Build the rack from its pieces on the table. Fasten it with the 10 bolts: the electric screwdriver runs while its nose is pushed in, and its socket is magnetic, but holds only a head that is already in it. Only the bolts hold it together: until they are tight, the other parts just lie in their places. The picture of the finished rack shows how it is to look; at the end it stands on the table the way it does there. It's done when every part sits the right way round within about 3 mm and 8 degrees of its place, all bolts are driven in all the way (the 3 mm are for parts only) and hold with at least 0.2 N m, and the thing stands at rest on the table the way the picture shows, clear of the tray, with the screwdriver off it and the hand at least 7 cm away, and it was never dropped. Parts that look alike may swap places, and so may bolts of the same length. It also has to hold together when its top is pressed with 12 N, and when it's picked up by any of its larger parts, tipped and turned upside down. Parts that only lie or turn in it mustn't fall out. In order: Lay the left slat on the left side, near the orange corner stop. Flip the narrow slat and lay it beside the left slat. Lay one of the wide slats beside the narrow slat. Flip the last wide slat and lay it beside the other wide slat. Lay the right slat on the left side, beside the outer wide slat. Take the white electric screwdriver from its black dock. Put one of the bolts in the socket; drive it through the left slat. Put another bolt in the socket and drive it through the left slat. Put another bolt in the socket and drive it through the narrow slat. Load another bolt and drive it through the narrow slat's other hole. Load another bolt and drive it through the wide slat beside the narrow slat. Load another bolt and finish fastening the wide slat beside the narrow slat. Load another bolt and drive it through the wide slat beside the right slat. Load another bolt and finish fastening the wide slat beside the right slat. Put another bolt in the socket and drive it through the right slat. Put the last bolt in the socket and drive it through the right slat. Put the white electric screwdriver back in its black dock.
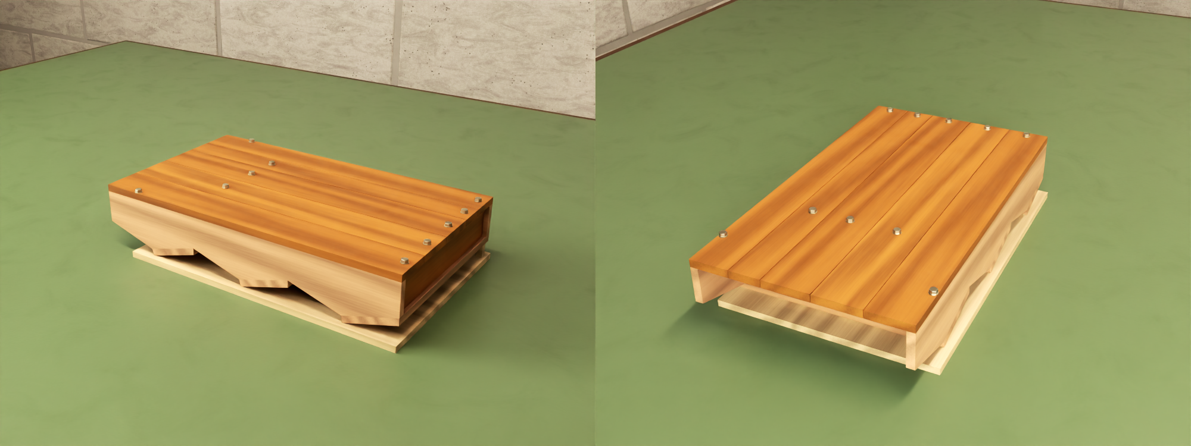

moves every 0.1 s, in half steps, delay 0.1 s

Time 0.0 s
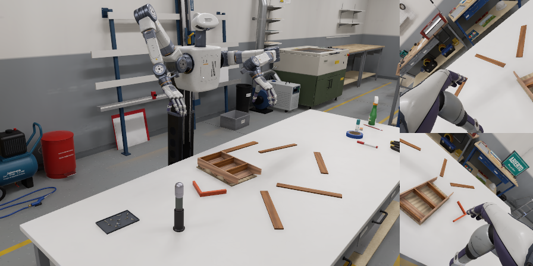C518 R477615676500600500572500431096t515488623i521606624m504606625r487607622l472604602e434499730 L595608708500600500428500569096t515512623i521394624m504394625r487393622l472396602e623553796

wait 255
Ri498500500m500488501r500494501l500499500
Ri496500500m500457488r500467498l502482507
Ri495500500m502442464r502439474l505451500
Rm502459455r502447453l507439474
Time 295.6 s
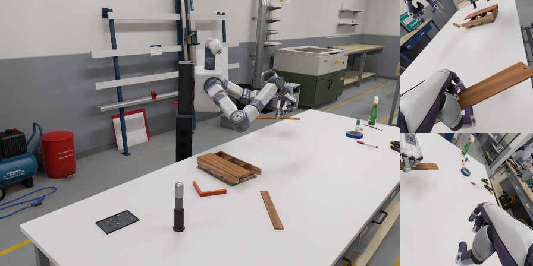C518 R641634745500600500594500535031t516516607i516579608m506544574r490540566l479539560e563633698 L650669830482598499514504599021t516478607i517429608m506455563r490457556l479458551e605646902

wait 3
B497497495
B493492485
B487486472
B481480460
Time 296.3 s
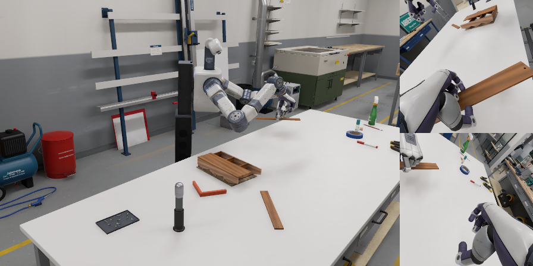C518 R637634740500600500595500532031t516516607i516579608m506544574r490540566l479539560e560634696 L649669825482598499516504599021t516478607i517429608m506455563r490457556l479458551e605646899

R496500495 L496498495 B475474450
B472467441
B470461433
B468456427
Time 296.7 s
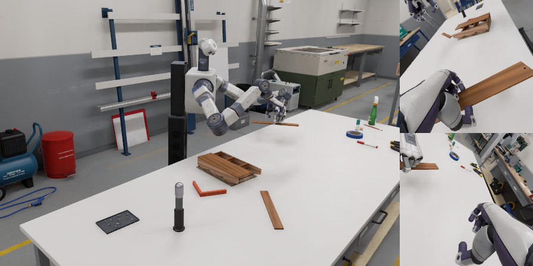C518 R611633710500600500598500518031t516516607i516579608m506544574r490540566l479539560e532634681 L635669792482598502531504595021t516478607i517429608m506455563r490457556l479458551e604646876

B469452422
B470447419
B473445418
B477445420
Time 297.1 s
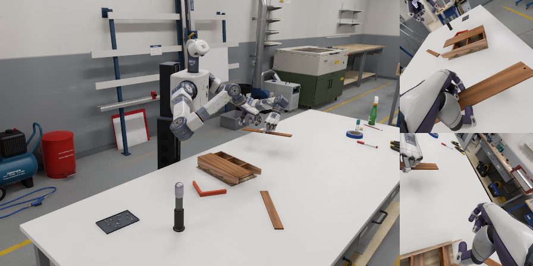C518 R568634671500600500600500495031t516516607i516579608m506544574r490540566l479539560e485634661 L610669745483598506552504586021t516478607i517429608m506455563r490457556l479458551e598646835

B481446422
B485450428
B489454435
B493460443
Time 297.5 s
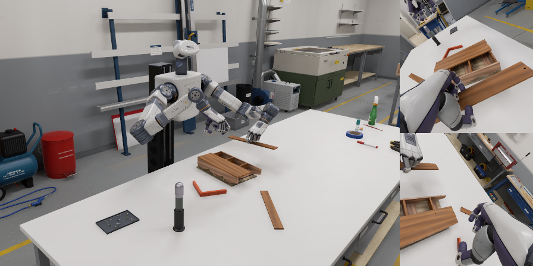C518 R522634639501600500596499473031t516516607i516579608m506544574r490540566l479539560e437634648 L579669702485598510569503572021t516478607i517429608m506455563r490457556l479458551e587646792

B496467453
B498475464
B499483476
B500492488
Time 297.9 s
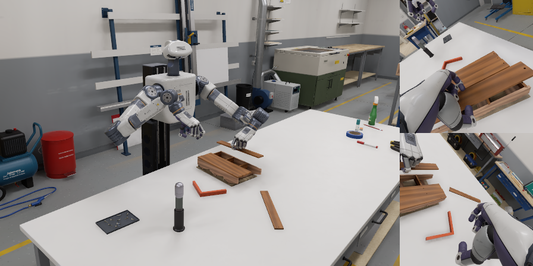C518 R494634624501600500592500461031t516516607i516579608m506544574r490540566l479539560e408634644 L559669680486598512578503563021t516478607i517429608m506455563r490457556l479458551e577646765

hold
hold
hold
hold
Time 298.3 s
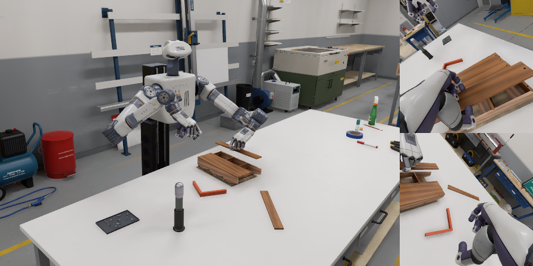C518 R492634623500600500592500460031t516516607i516579608m506544574r490540566l479539560e404634643 L558669678486598511578504562021t516478607i517429608m506455563r490457556l479458551e575646762

hold
hold
hold
hold
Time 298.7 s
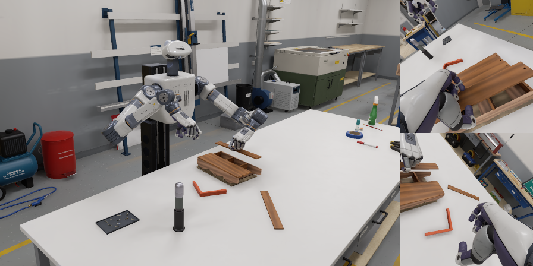C518 R492634623500600500592500460031t516516607i516579608m506544574r490540566l479539560e404634643 L558669678486598511578504562021t516478607i517429608m506455563r490457556l479458551e575646762

hold
hold
hold
hold
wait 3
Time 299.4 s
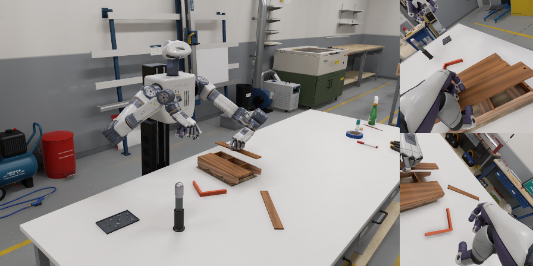C518 R492634623500600500592500460031t516516607i516579608m506544574r490540566l479539560e404634643 L558669678486598511578504562021t516478607i517429608m506455563r490457556l479458551e575646762

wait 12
L500502500
L498512499
L495526497502500501500
L493540496503500503500
L490550495503500503500
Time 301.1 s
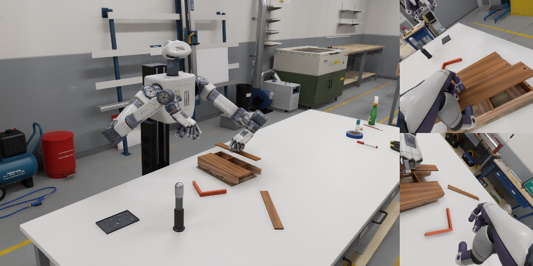C518 R492634623500600500592500460031t516516607i516579608m506544574r490540566l479539560e404634643 L557672678486598512578504562021t516478607i517429608m506455563r490457556l479458551e575647761

L491552496
L493548498502502501500
L496534499
L498522499
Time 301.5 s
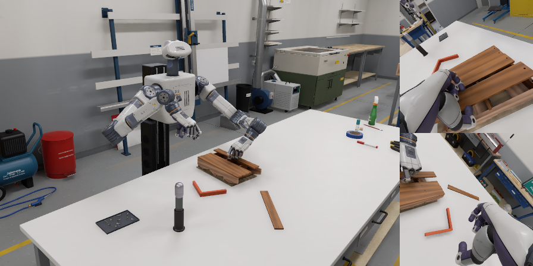C518 R492634623500600500592500460031t516516607i516579608m506544574r490540566l479539560e404634643 L555682677484598514579504561021t516478607i517429608m506455563r490457556l479458551e572650761

L500510500
L500506500
hold
hold
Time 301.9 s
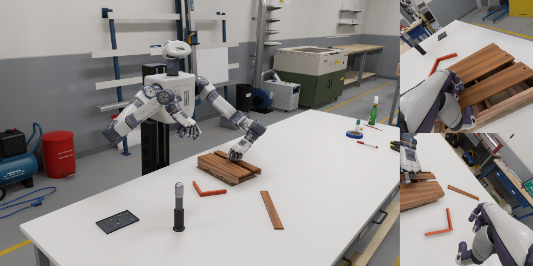C518 R492634623500600500592500460031t516516607i516579608m506544574r490540566l479539560e404634643 L555684677484598514579504561021t516478607i517429608m506455563r490457556l479458551e571651761

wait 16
L500502500
L500502500498498501500
Lt500488496i502513495
Lt500498500i500501500
L498506501t500505501i498492503m500500501r500501501l500500501
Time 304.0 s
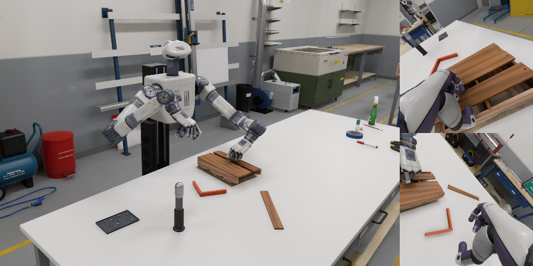C518 R492634623500600500592500460031t516516607i516579608m506544574r490540566l479539560e404633643 L555684677484598513578505562014t516475606i518436605m506455563r490457556l478458551e571652762

Lt500512502i498485504m500501504r500501503l500501503
Lr500501503
hold
Li499494502
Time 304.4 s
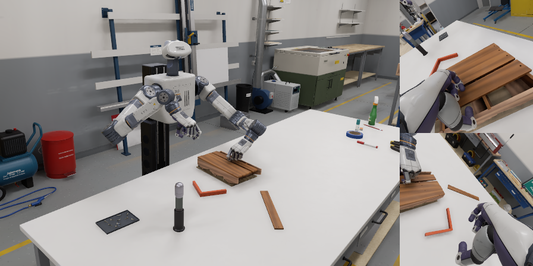C518 R492634623500600500592500460031t516516607i516579608m506544574r490540566l479539560e404634643 L555684677484598513578505562024t516481607i517429606m506456566r490458559l478459554e571652762

hold
Li499494502
Li499494503
Li499494503
L500504500499500504500i498494503
L500504500495500510500i498493503
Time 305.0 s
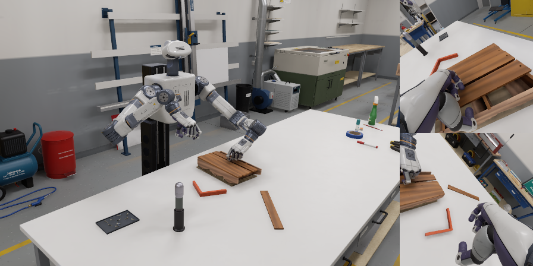C518 R492634623500600500592500460031t516516607i516579608m506544574r490540566l479539560e404634643 L555684677483598513578505562026t516482607i517425606m506456567r490458559l478459554e571652762

L500500500487500518500
L500498500482500524500
L497494497483500522500i500499501m500500501r500500501
L492494494490500515500i501504499m500500503r500501503l500501503
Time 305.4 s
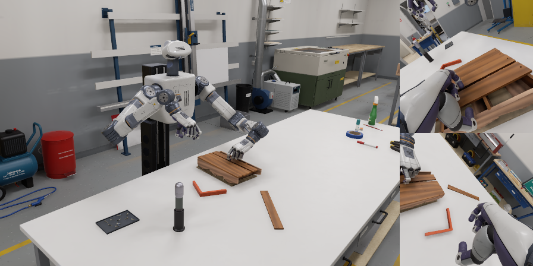C518 R492634623500600500592500460031t516516607i516579608m506544574r490540566l479539560e404634643 L555683677471596504577521561029t516482607i515419609m506456567r490458559l478459554e571655764

L485498490494500508500m500500503r500501503
L484500488i500503499m500500504r500501504l500501503
L484502488i500502499
L489502491
